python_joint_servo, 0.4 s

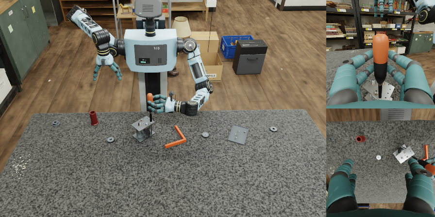R joints -9 142 32 109 -37 84 127, 389 -223 381, 0 0 -100, 0 100 0, 112, tips 19 -66 131, 19 66 131, -19 66 131, -19 -66 131. L joints 33 22 -27 87 120 -81 18, 453 3 250, -26 -97 -1, -97 26 0, 24, tips 19 20 130, 19 -20 130, -19 -20 130, -19 20 130. Torso joints 661. Base. Camera 1596 50 1146, -77 1 -63, 2 100 0
right.servo_j([-0.164, 2.486, 0.551, 1.910, -0.645, 1.473, 2.212])
right.gripper.move(0.112)
right.move_thumb(0.019, -0.066, 0.131)
right.move_index(0.019, 0.066, 0.131)
right.move_middle(-0.019, 0.066, 0.131)
right.move_ring(-0.019, -0.066, 0.131)
left.servo_j([0.567, 0.381, -0.465, 1.524, 2.087, -1.412, 0.312])
left.gripper.move(0.024)
left.move_thumb(0.019, 0.020, 0.130)
left.move_index(0.019, -0.020, 0.130)
left.move_middle(-0.019, -0.020, 0.130)
left.move_ring(-0.019, 0.020, 0.130)
torso.move(0.661)
base.move(0.000, 0.000, 0.000)

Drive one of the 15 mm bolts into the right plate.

left.servo_j([0.563, 0.382, -0.465, 1.519, 2.087, -1.415, 0.303])
left.gripper.move(0.009)
left.move_thumb(0.019, -0.001, 0.122)
left.move_index(0.020, 0.015, 0.111)
left.move_middle(-0.019, 0.016, 0.110)
left.move_ring(-0.019, -0.016, 0.109)
